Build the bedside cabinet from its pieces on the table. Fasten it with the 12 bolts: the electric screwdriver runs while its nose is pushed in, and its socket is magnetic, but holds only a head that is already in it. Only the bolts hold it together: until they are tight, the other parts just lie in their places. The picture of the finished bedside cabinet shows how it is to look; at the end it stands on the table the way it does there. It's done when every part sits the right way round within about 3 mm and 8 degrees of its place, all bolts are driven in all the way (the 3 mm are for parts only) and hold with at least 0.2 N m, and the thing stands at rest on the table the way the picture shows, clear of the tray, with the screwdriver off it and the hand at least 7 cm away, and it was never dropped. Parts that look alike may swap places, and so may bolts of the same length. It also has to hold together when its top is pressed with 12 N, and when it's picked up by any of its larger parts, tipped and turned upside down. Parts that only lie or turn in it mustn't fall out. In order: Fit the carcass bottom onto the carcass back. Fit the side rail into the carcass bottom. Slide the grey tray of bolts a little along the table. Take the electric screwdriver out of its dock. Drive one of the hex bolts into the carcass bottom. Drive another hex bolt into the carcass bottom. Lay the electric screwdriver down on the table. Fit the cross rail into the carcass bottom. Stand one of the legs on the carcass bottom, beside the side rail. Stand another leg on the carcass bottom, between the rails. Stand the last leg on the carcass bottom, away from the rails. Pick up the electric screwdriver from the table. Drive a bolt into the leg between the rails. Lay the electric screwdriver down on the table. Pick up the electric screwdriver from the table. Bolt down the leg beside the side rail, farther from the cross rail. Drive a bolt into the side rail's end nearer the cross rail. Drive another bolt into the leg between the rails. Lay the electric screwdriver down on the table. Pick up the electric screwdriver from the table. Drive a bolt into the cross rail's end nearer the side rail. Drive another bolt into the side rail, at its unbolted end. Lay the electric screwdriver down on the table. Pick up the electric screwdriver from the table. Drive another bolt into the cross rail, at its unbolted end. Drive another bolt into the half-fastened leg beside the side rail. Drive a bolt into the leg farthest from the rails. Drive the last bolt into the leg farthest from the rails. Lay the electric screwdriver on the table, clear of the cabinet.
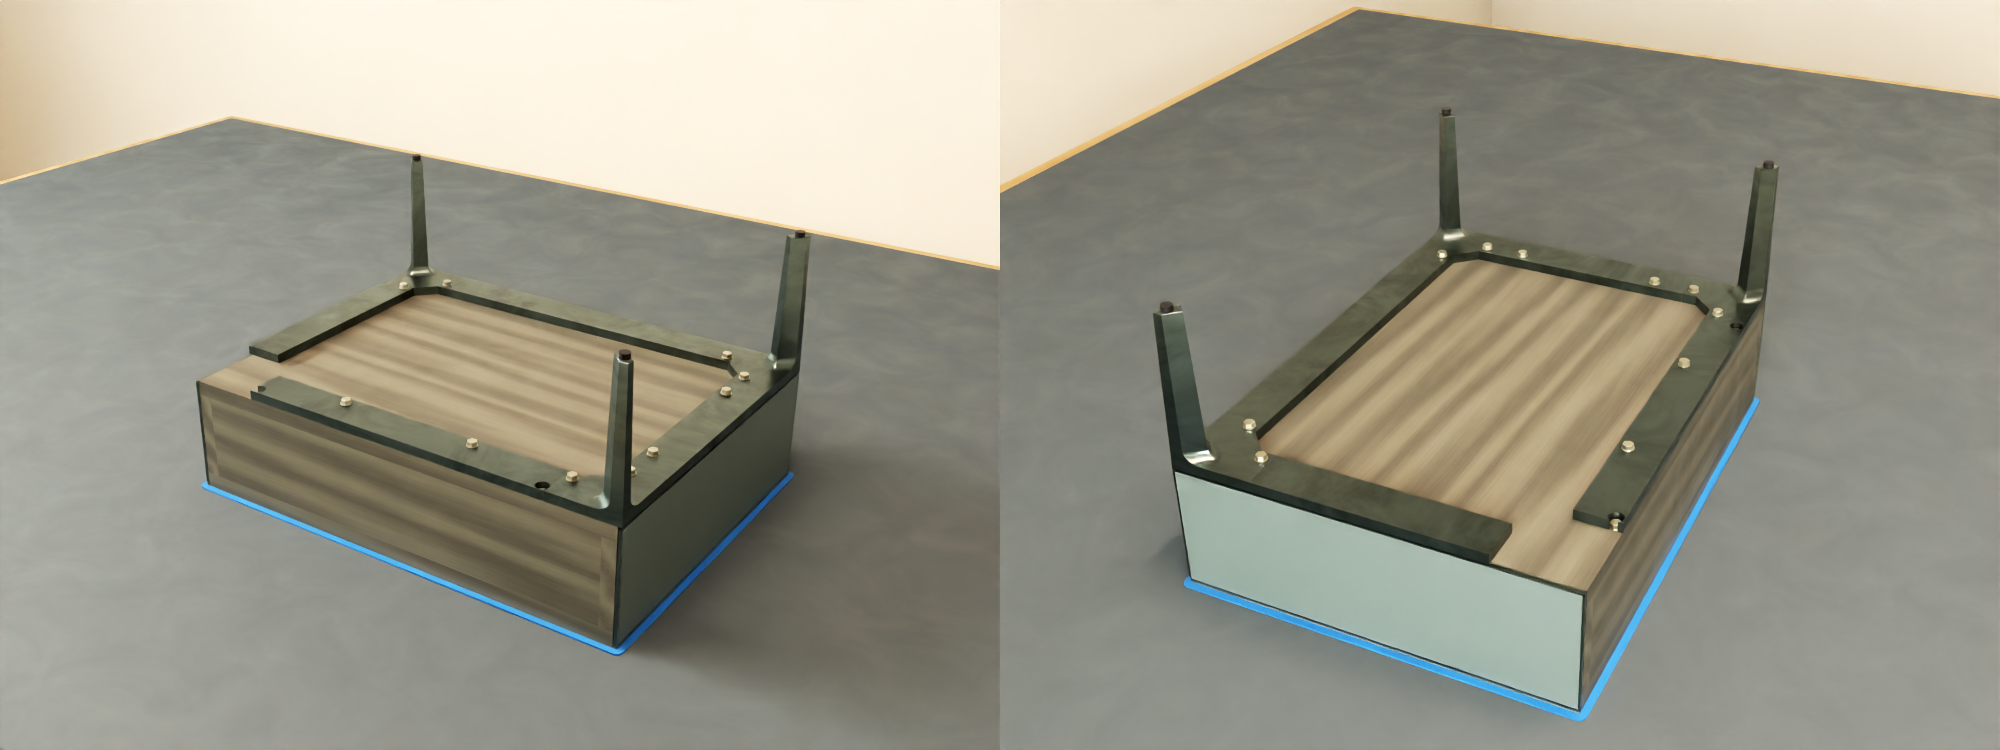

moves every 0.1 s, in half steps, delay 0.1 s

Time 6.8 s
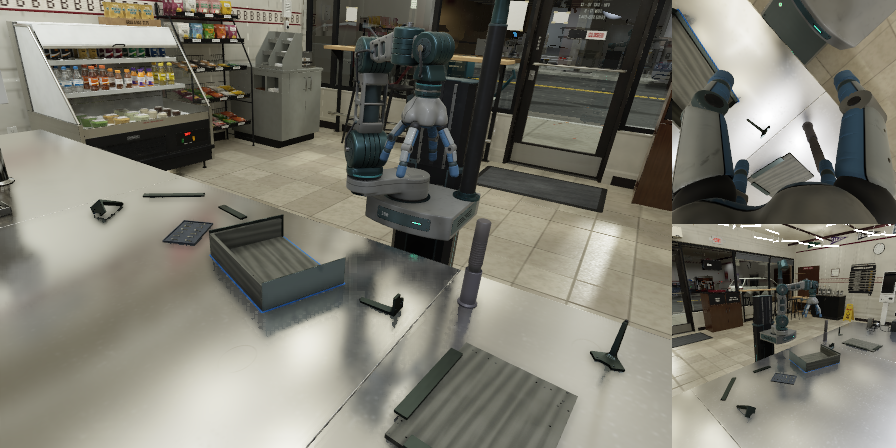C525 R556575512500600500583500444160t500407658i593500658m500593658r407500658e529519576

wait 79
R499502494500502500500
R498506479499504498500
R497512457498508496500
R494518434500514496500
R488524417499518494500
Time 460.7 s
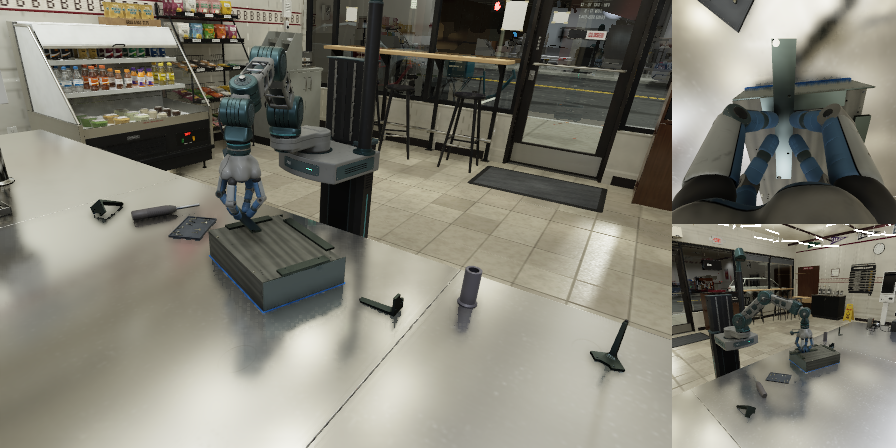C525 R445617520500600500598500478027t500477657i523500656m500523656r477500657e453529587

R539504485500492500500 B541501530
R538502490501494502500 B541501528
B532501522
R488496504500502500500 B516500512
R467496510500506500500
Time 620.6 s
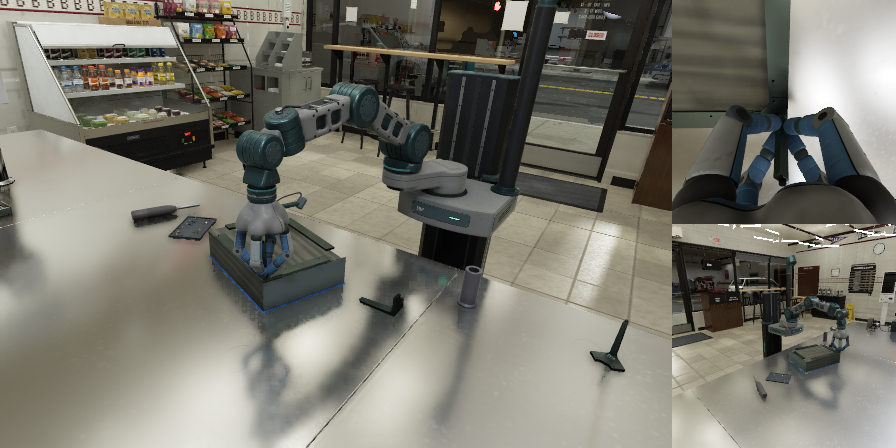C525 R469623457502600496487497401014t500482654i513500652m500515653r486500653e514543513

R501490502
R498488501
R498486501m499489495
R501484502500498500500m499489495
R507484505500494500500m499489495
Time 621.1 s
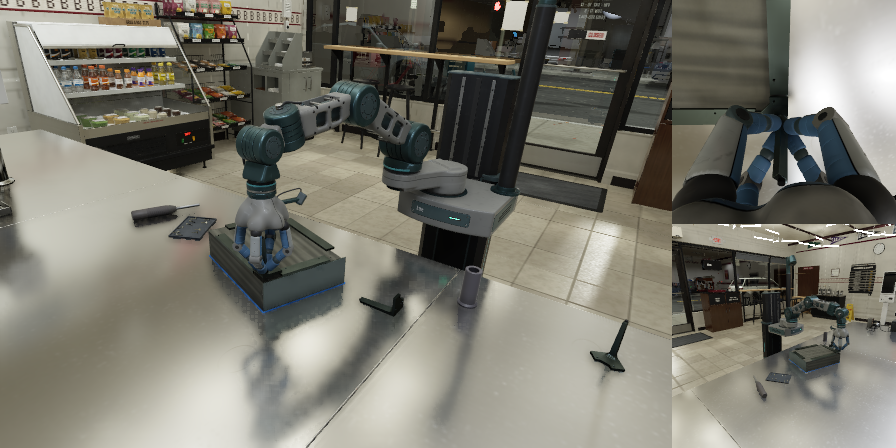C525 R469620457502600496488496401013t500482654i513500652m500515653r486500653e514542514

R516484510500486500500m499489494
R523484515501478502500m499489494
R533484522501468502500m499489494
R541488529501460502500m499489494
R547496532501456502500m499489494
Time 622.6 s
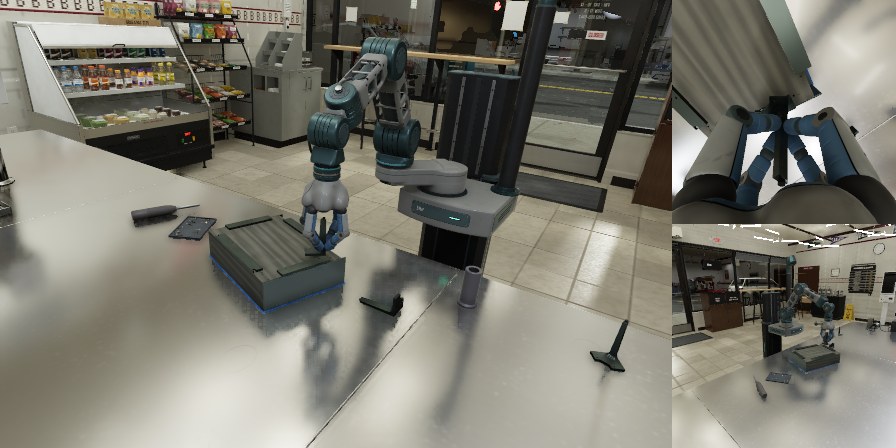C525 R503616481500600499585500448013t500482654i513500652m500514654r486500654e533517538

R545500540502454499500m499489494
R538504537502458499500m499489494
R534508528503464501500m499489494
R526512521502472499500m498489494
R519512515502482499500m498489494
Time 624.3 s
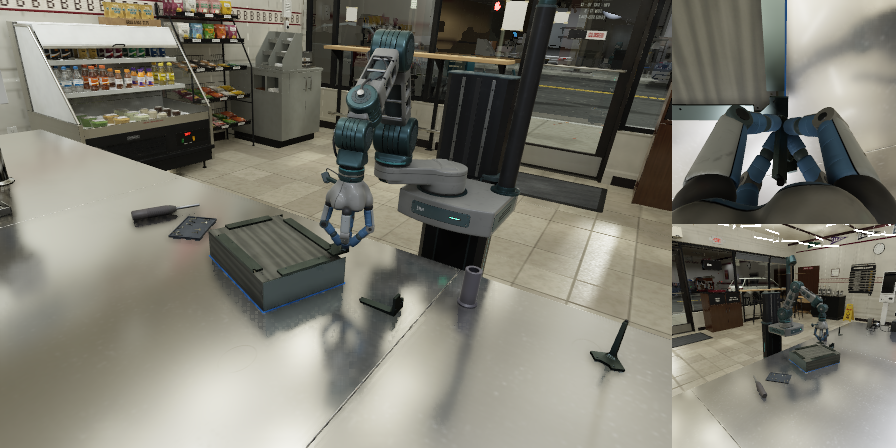C525 R515620490500600500599500486013t500482654i512500652m500514653r486500653e537513545

Ri492499496m498489494r510499495
Ri492499496m498489494r510499495
Ri492499495m498489494r510499494
Ri492499495m498489494r510499494
Ri492499495m498489494r510499494
Ri492499496m498489494r510499495
Ri492499496m498489494r510499495
Ri492499496m498489494r510499495
Ri492499495m497489494r510499494
Ri492499495m497489494r510499494
Ri492499495m497489494r510499494
Ri492499496m497489494r510499495
Ri492499496m497489494r510499495
Ri492499496m497489494r510499495
Ri492499495m497489494r510499494
Ri492499495m497489494r510499494
Ri492499495m497489494r510499494
R498502501i492499496m497489494r510499495
R497504499499498498500i492499496m497489494r510499495
R496506500i492499496m497489494r510499495
R494510501497496499500i492499495m497489494r510499494
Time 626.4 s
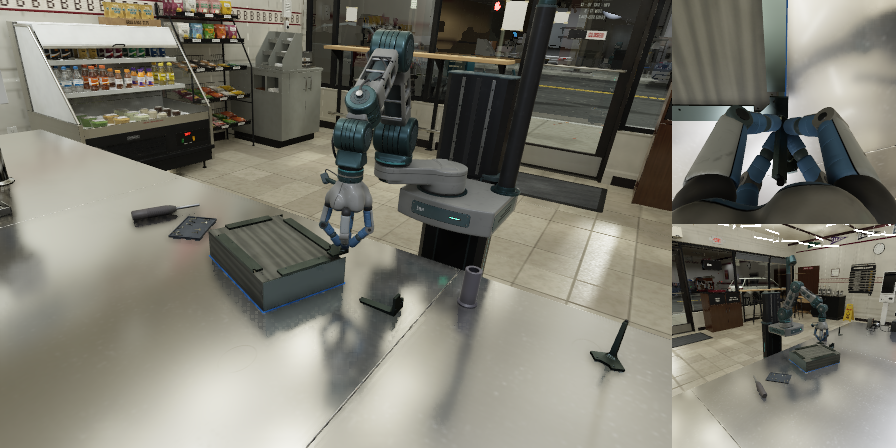C525 R514621490501600500599499487013t500482654i512500652m500514653r485500653e537514545

R494510501i492499495m497489494r510499494
R496508502i492499495m497489494r510499494
Ri492499496m497489495r510499495
R500500500i493499496m497489495r510499495
Ri493499496m497489494r510499495
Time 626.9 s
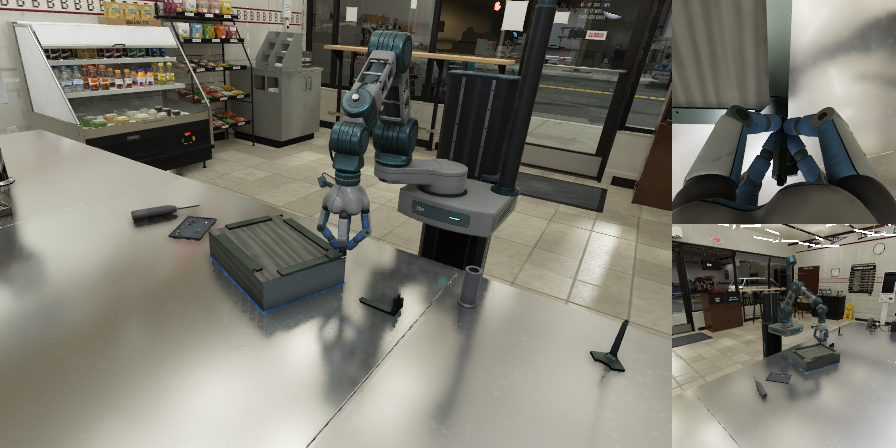C525 R513623490501600499599499489013t500482654i512500652m500514654r485500653e536514544

Ri492499496m497489494r510499495
Ri492499496m497489494r510499495
R500500500i492499496m497489494r511499495
Ri492499495m497489493r511499494
Ri492499496m497489494r511499494
Ri493499496m497489494r511499494
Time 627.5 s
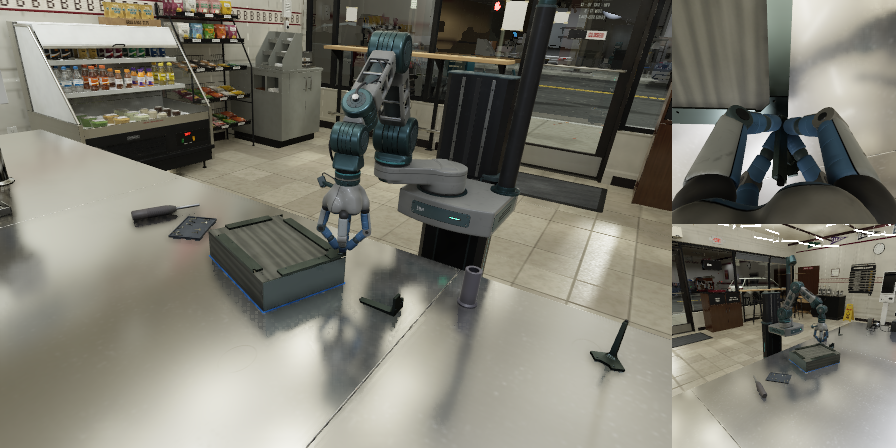C525 R513623490501600499599499488013t500482655i512500652m500514653r486500654e536514544

Ri493499496m497489494r511499494
Ri493499496m497489494r511499494
Ri493499496m497489494r511499494
Ri493499496m497489494r511499494
Ri493499496m497489494r511499494
Ri493499496m497489494r511499494
Ri493499496m497489494r511499494
Ri493499496m497489494r511499494
Ri493499496m497489494r511498494
Ri493498496m496489494r511498494
Ri493498496m496489494r511498494
Ri493498496m496490494r511498494
Ri493498496m496490494r511498494
Ri493498496m496490494r511498494
Ri493498496m496489494r511498494
Rt499507496i493498496m496489494r511498493
Rt499507496i493498496m496489494r511498493
Ri493498496m496490494r511498494
Rt499507497i493498496m496490494r511498494
Rt499507497i493498496m496489494r511498494
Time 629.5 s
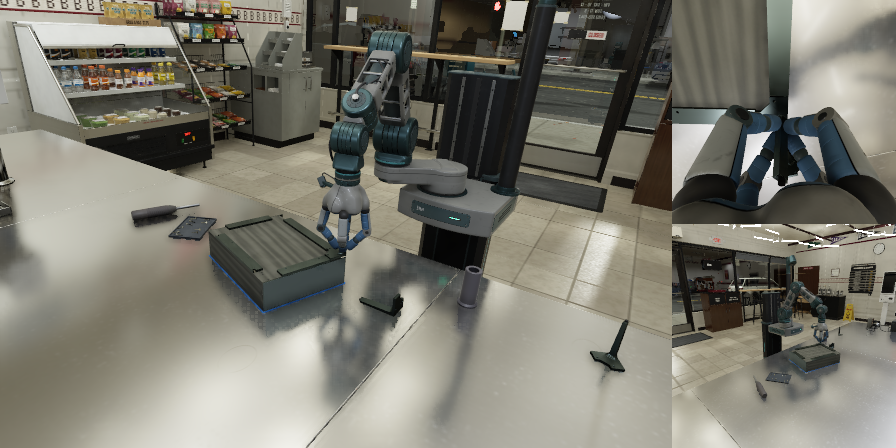C525 R513623490501600499599499488013t500482654i513500653m500514653r486500653e536514544

Rt499507497i493498496m496489494r511498494
Rt499507497i493498496m496490495r511498494
Rt499507496i493498496m496490494r511498494
Rt499507496i493498496m496490494r511498494
Rt499507496i493498496m496489494r511498494
R500500500499500498500t499507497i493498496m496490494r511498494
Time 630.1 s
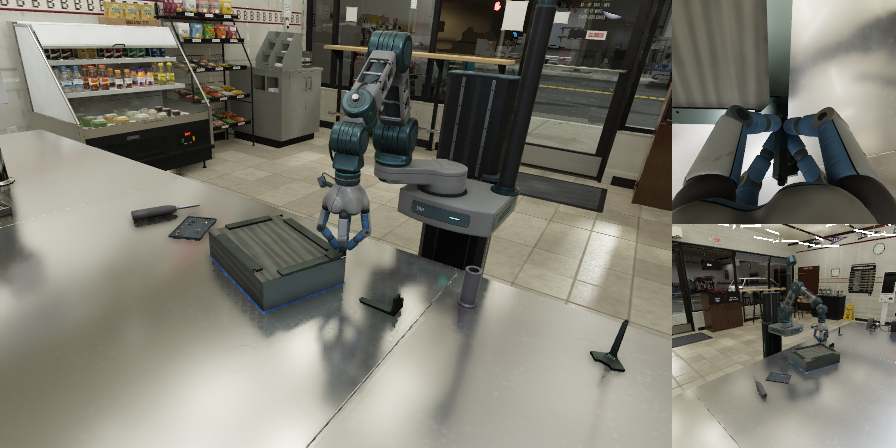C525 R513623490501600499599499488013t500482654i513500653m500515653r486500653e536514544

R498500501t499507497i493498496m496490494r511498494
R496500504496498497500t499507497i493498496m496490494r511498494
Rt499507497i493498496m496490495r511498494
R499500503t499507497i493498496m496490495r510498495
R501502502t499507497i493498496m496490496r510498495
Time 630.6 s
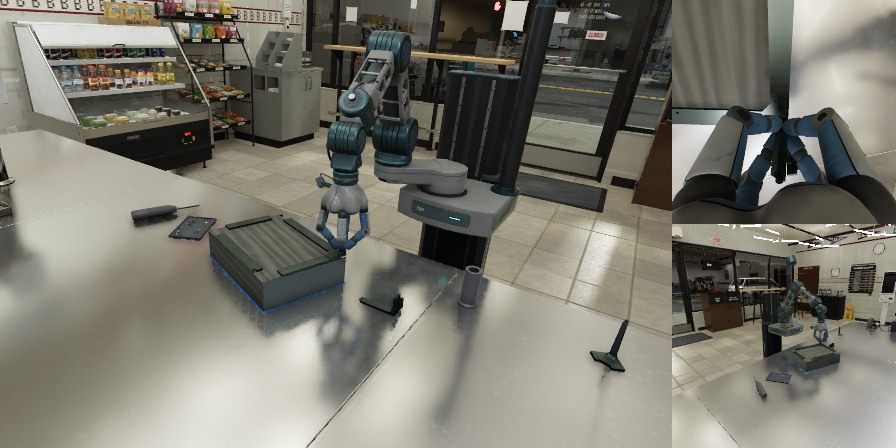C525 R513623491502600497599497489010t500484654i511500652m500513652r488500653e535514545

Rt499507497i493498496m496490495r510498495
Rt499507497i493498496m496490495r510498494
R498502501t499507497i493498496m496490494r510498494
R497502499i493498496m496490494r510498494
Ri493498496m496490494r510498494
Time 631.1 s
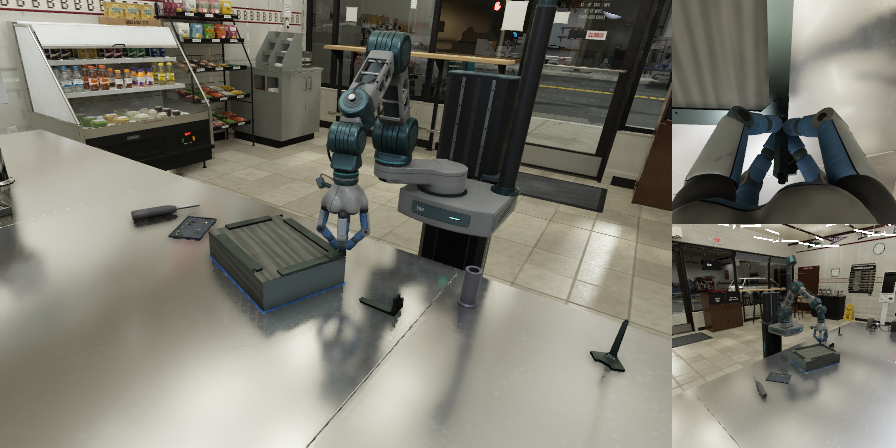C525 R513623491502600497599497490010t500484654i511500652m500513653r488500653e535514545

Rt499506497i493498497m496490495r510498495
R500504500t499506497i493498497m496490495r510498495
Rt499506497i493498496m496490495r510498495
R498504501t499507497i492498496m496489494r511498494
Rt499506497i493498496m496490494r510498495
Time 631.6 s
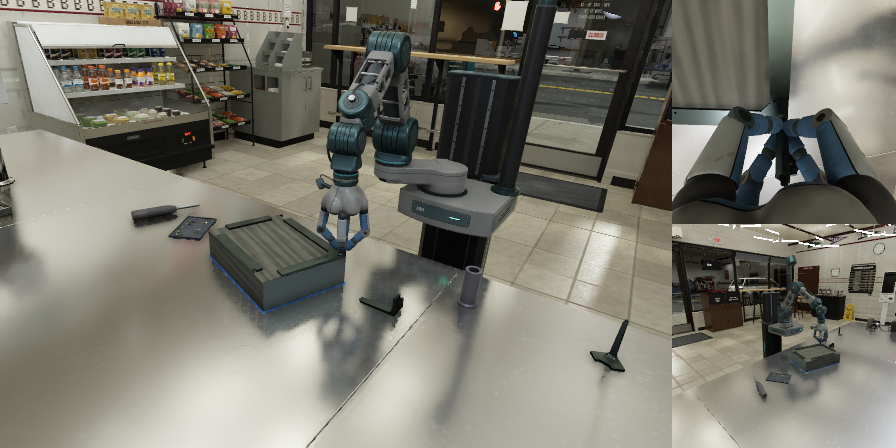C525 R513624491502600497599497490007t500486653i510500652m500512653r489500652e535515545

R498504501t499506498i493498497m496490495r510498495
Rt499506498i493498497m496489495r510498495
Rt499506497i493498496m496489494r510498494
Rt499506497i493498496m496489494r510498495
Rt499506497i493499496m496489494r510499495
Ri493499496m496489494r510499495
Rt499505497i493499495m496489493r510499494
Rt499505497i493499495m496489493r510499494
Rt499505497i493499496m496489494r510499494
Rt499506497i493499496m496489494r509499494
Ri493499496m496489494r509499494
Rt499505498i493499496m496489494r509499495
Rt499505498i493499496m496489494r509499495
Rt499505498i493499496m496489494r509499495
Rt499505497i493499496m496489494r510499495
Rt499505497i493499496m496489494r510499495
Rt499505498i493499496m496489494r510499495
Rt499505498i493499496m496489494r509499495
Rt499505498i493499496m496489494r509499495
Rt499505497i493499496m496489493r509499494
Rt499505497i493499496m496489493r509499494
Rt499505498i493499496m496489494r509499495
Rt499505498i493499496m496489494r509499495
Rt499505498i493499496m496489494r509499495
Rt499505497i493499496m496489493r509499495
Rt499505497i493499496m496489493r509499495
Rt499505498i493499496m496489494r509499495
Rt499505498i493499496m496489494r509499495
Rt499505498i493499496m496489494r509499495
Rt499505497i493499496m496489493r509499495
Rt499505497i493499496m496489493r509499495
Rt499505498i493499496m496489494r509499495
Rt499505498i493499496m496489494r509499495
Rt499505498i493499496m496489494r509499495
Ri493499496m496488493r509499495
Ri493499496m496488493r509499495
Ri493499496m496488493r509499495
Rt499505498i493499496m497489494r509499495
Rt500502499i497500498m498495497r504500498
R500502500t500499500i501500500m500501500r499500500
R500500500t500498500i502500500m500502500r498500500
Rt500496500i504500500m500504500r496500500
Rt500486502i516500503m500514502r485500502
Rt500479502i524500504m500524503r475500503
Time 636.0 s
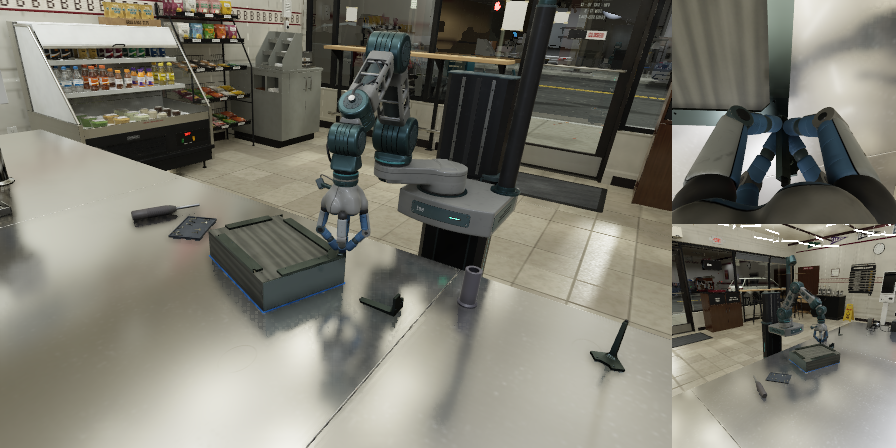C525 R513624491502600497599497489014t500482654i513500652m500515653r486500653e535515545

R500500500t500482502i522500504m500521503r479500503
Rt500490502i514500503r486500503
Ri507500502m500506502
Rt500497501i505500501m500503501r496500501
R500494500t500486500i515500500m500514501r486500500
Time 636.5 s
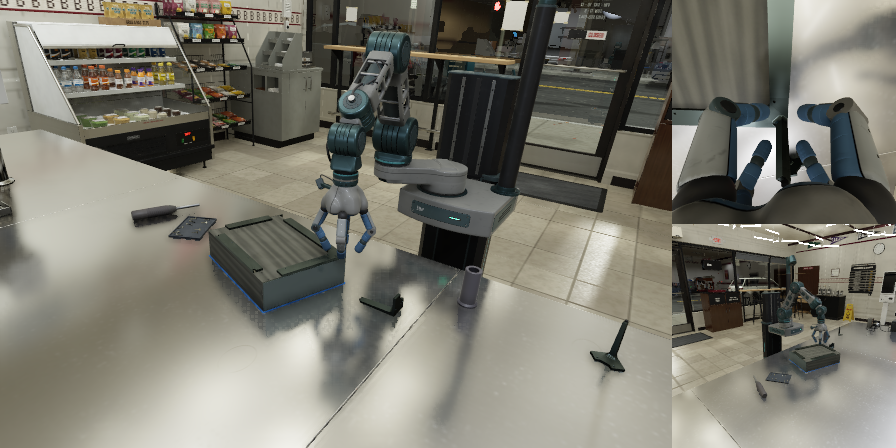C525 R513624491502600497599497489059t500461657i538500657m500539657r461500657e535515545

R500486500t500488500i512500500m500511500r489500500
R500478500500490500500t500491500i510500500m500511500r490500500
R500474500500476500500t500489500i512500500m500513500r488500500
R501474502500462500500t500491500m500510500
R500476500500452500500
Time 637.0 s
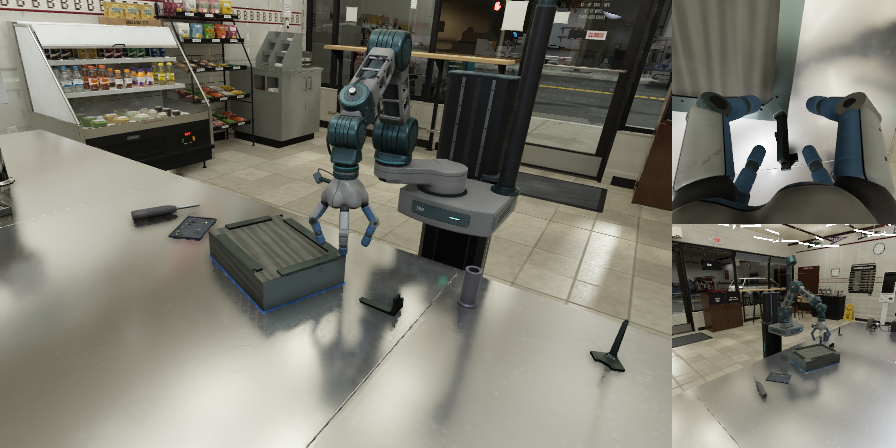C525 R513618491503600497600497506095t500443658i556500657m500557658r444500658e536513547

R499480498500454500500
R501486497500462500500
R502492499500476500500
R500496500500490500500
hold
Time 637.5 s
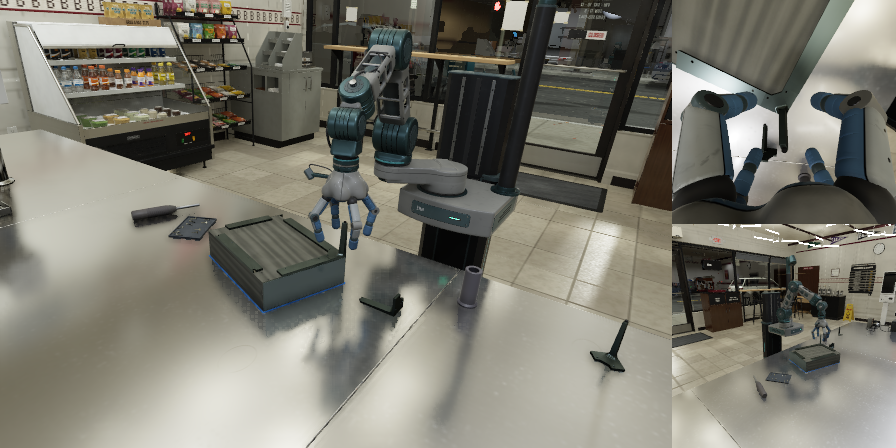C525 R513615491504600498594497534099t500441658i559500657m500559657r441500658e536513548

hold
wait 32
R500492500
R500478500
R498458501
R499438503
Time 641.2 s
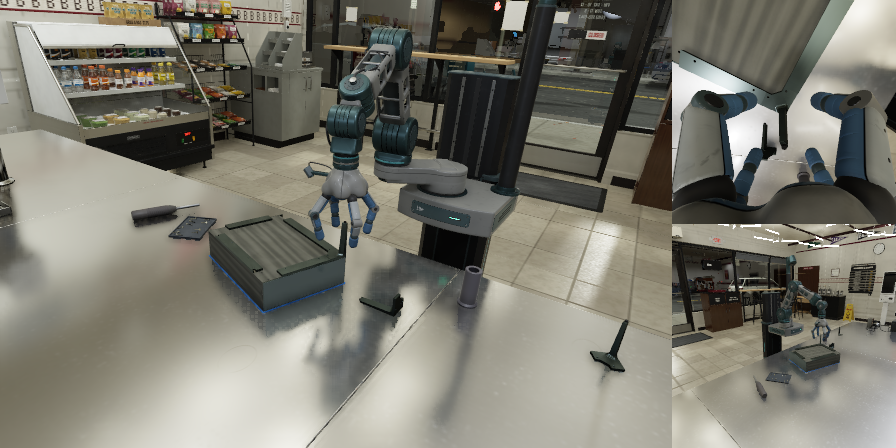C525 R513611491504600498594497534099t500441658i559500657m500559657r441500658e537512550

R499430503e505492529
R501430502
R499444503
R498462501
R500480500
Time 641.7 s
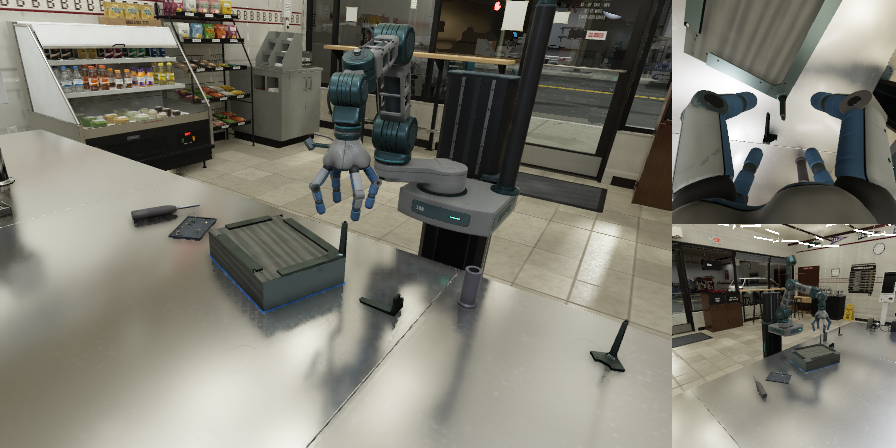C525 R512595491503600498594498534099t500441658i559500657m500559657r441500658e539510556

hold
hold
hold
hold
hold
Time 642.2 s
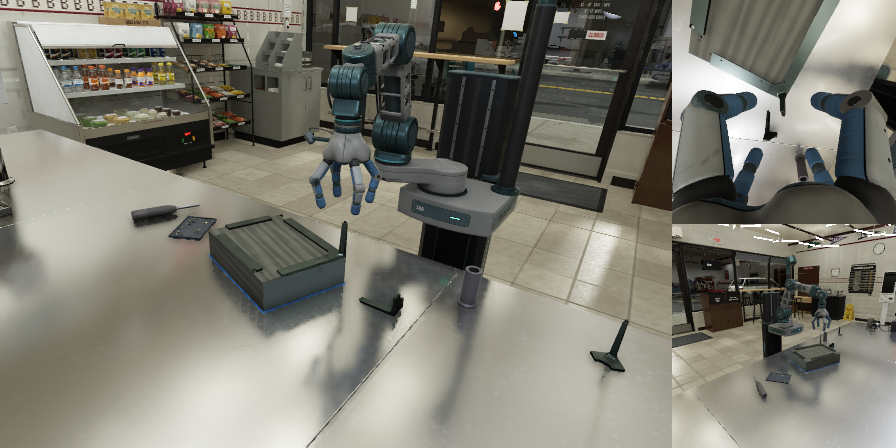C525 R513593491504600498594497534099t500441658i559500657m500559657r441500658e539510556

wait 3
R507500496
R515502490500498500500
R532506484
R550510480502496499500
R568512471501496497500
R582512464501494497500
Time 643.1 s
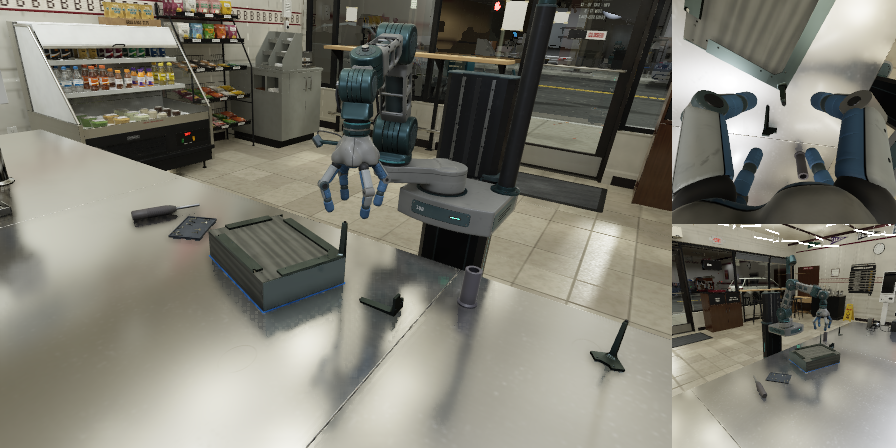C525 R519594488504600499593497535099t500441658i559500657m500559657r441500658e541509554

R590512460499494498500
R592514461499494498500
R595518462501494497500
R598518460502494499500
R599518457499494498500
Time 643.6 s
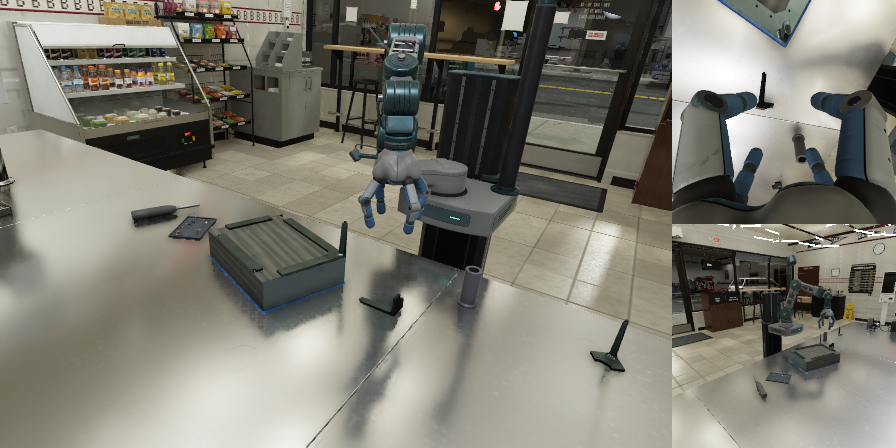C525 R545599477506600500591495541099t500441658i559500657m500559657r441500658e548510543

R600516459499492498500
R598516460501492497500
R598516458501494497500
R596518459499494498500
R594518460499494498500
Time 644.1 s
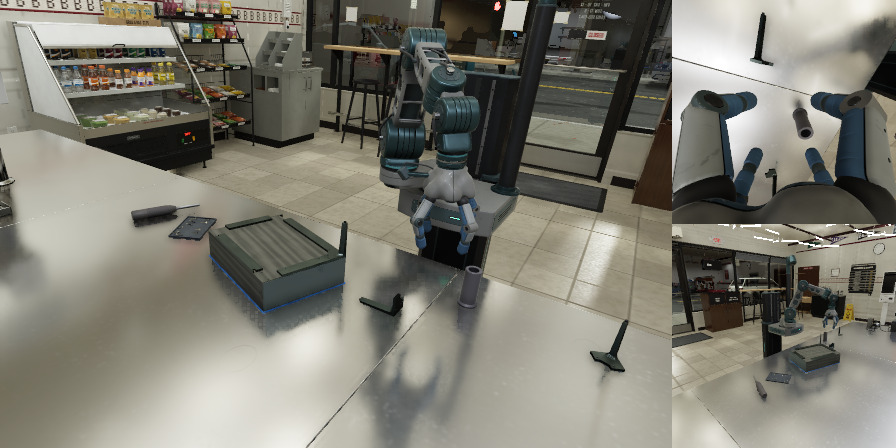C525 R569603466507600500589494546099t500441658i559500657m500559657r441500658e555512532

R597518461499494498500
R597518461499492498500
R597518461498492496500e544526449
R597518461500494496500
R599518462501494497500
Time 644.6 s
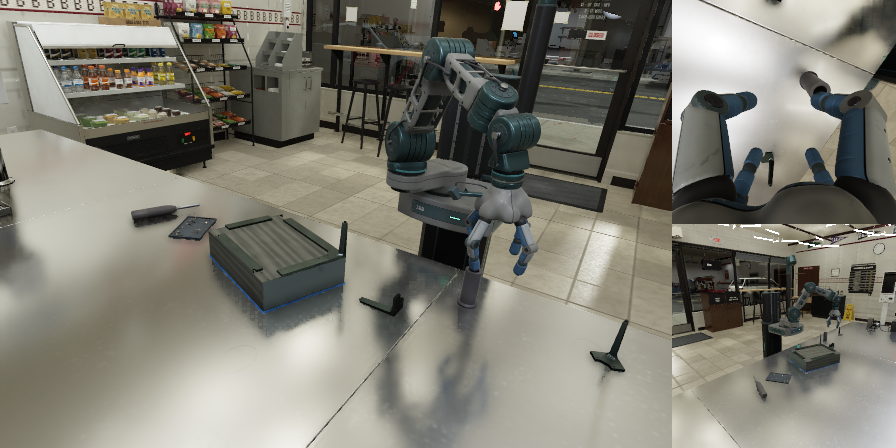C525 R595608455508600501585493551099t500441658i559500657m500559657r441500658e567517518

R603520460499494498500
R603520460499494498500
R597516461498494496500
R597516461498494496500
R596516464499494498500
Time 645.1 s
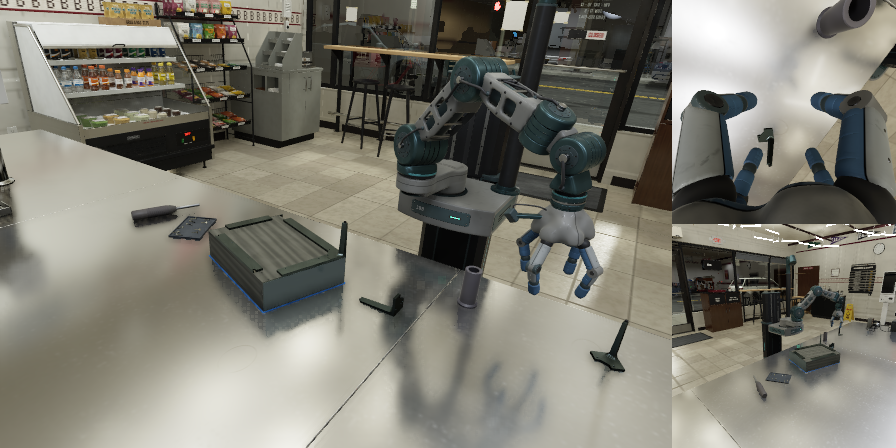C525 R622613444510600502582491556099t500441658i559500657m500559657r441500658e583525503

R596518464499494498500
R591520464498494496500
R579516465499494498500
R567510469499496498500
R549506478497498499500
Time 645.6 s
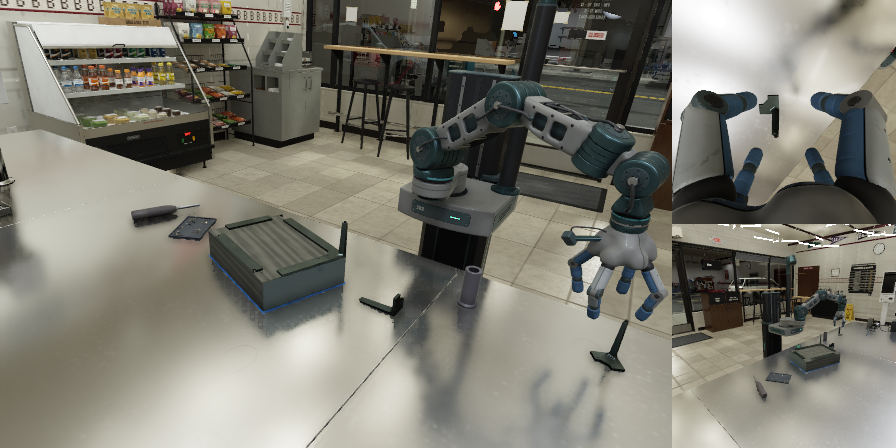C525 R648618433511599503579489561099t500441658i559500657m500559657r441500658e604537488

R531504487497498499500
R514502493
hold
hold
R498498501
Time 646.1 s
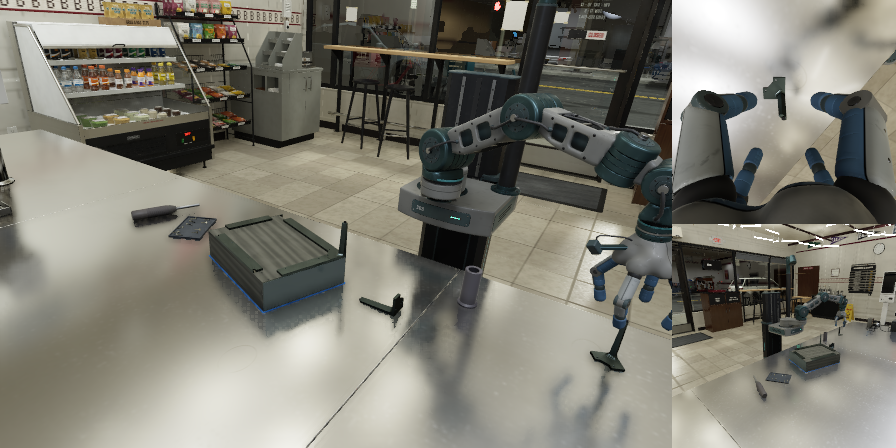C525 R654619430511599503578490562099t500441658i559500657m500559657r441500658e607539487

hold
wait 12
R500502500t500507500i493500500m500493500r507500500
R500508500t500512500i488500500m500488500r512500500
R500518500t500512500i488500500m500488500r512500500
R497532499t500512500i488500500m500488500r512500500
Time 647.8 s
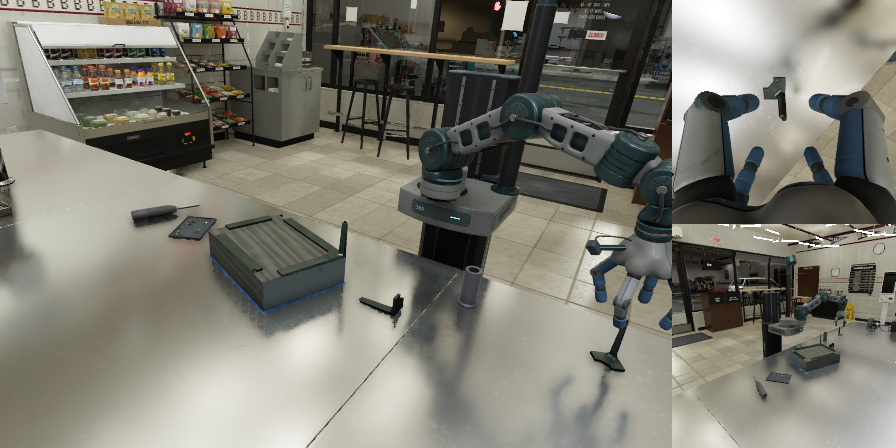C525 R654619430511599502578490562088t500447658i554500657m500554658r446500658e607540487

R496544500t500503499i496500499m500496499r505500499
R498554501500498500500t500508498i488500497m500488497r512500497
R500556500t500510497i485500496m500485496r515500496
R500556500t500513497i480500495m500480495r519500495
R500552500i488500497m500488497r512500497e500528496
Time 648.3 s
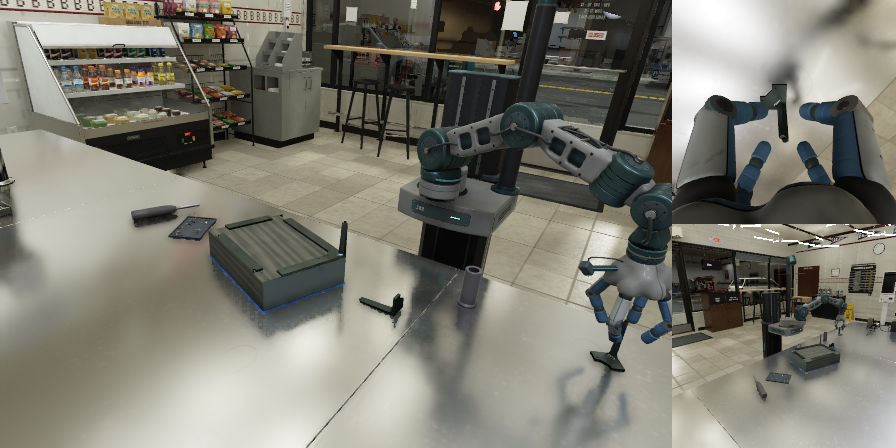C525 R654631430511599503577490563057t500461656i537500655m500537655r463500655e608544485

R501542502t500509498i488500497m500488497r512500497
R501532502t500508498i490500497m500490497r510500497
R500520500t500508499i491500498m500491498r509500498
R500510500t500506499i493500498m500493498r507500498
Rt500505500i494500499m500494499r506500499
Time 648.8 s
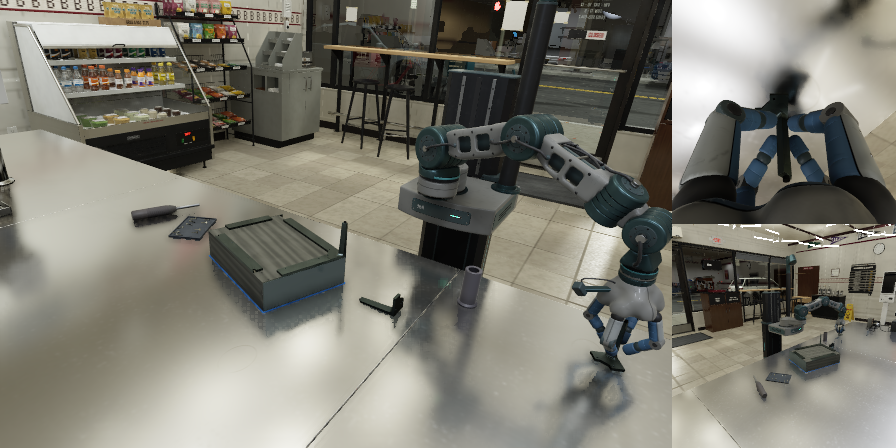C525 R654642430511599503577490563021t500477652i517500650m500518651r483500651e609550484

R498500501t500491505i515500507m500516507r485500507
Rt500490505i515500507m500517508r486500507
Rt500495502i507500504m500507504r494500504
Rt500506498i491500497m500489497r510500497
Rt500513495i481500492m500479491r519500492
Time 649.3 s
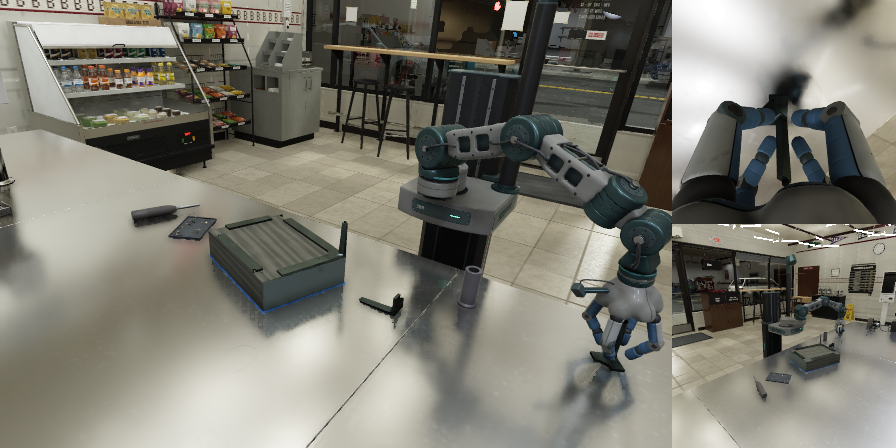C525 R653642430511599502577490563037t500472656i526500656m500528657r475500656e609550484

Ri483500493m500482492r516500493
Rt500508497i488500495m500488495r511500495
Ri492500497m500492497
hold
Rm500492496
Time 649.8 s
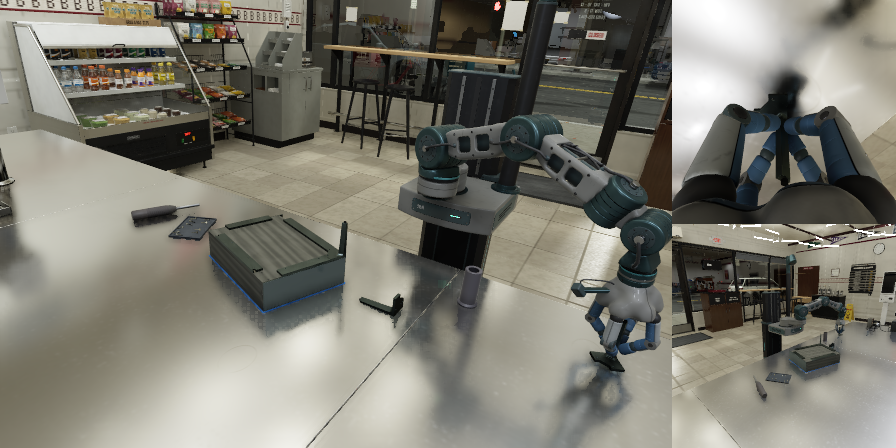C525 R653642430511599502577490563014t500481653i514500652m500514652r487500652e609550484

hold
R498502501
hold
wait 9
R498500501
R498494501
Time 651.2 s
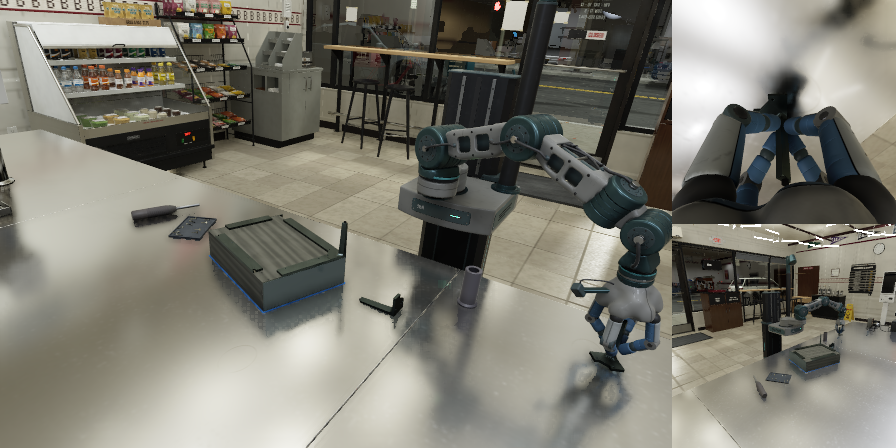C525 R653642430511599502577490563014t500481653i513500652m500514652r487500652e609550484

R496484502500502500500
R488474504500506500500
R473466504500510500500
R455458504500516500500
R438456506503522501500t500505498
